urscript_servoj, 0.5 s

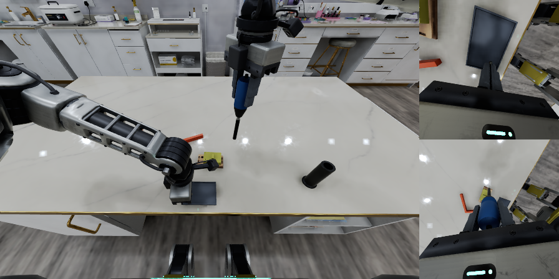R joints 115 27 -96 94 -68 94 -56, 431 -82 1052, 0 0 -100, -85 -53 0, 37. L joints 92 25 -119 125 -106 66 16, 289 72 794, 0 -1 -100, -100 -6 0, 2. Torso joints 368. Base. Head 0 48. Camera 119 0 1240, 67 0 -74, 0 -100 0
servoj([2.0036, 0.4660, -1.6806, 1.6398, -1.1786, 1.6351, -0.9706]) # right
rq_move(168) # right
servoj([1.6056, 0.4387, -2.0686, 2.1836, -1.8426, 1.1585, 0.2830]) # left
rq_move(251) # left
set_torso([0.368])
set_base([0.000, 0.000, 0.0000])
set_head([-0.0007, 0.8369])

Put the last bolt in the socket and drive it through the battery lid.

servoj([2.0023, 0.4668, -1.6814, 1.6424, -1.1802, 1.6332, -0.9695]) # right
rq_move(192) # right
servoj([1.6754, 0.6439, -1.9762, 2.2304, -1.7246, 1.0431, 0.0483]) # left
rq_move(254) # left
set_torso([0.370])
set_base([0.000, 0.000, 0.0001])
set_head([-0.0007, 0.8354])
